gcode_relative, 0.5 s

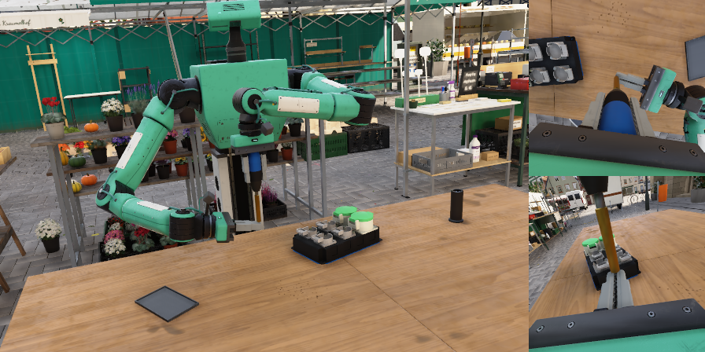R 535 -120 129, 9 98 -16, 100 -9 -1, 3. L 538 -111 274, 2 0 -100, 0 -100 0, 36. Base. Camera 1671 -445 600, -92 29 -27, 32 94 -7

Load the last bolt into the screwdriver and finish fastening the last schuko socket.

T1 G91 G1 X0.5 Y-0.1 Z-0.4 A-0.3 B0.1 C0.0 S16.1
T2 G91 G1 X0.0 Y0.0 Z0.0 A0.0 B0.0 C0.0 S0.0
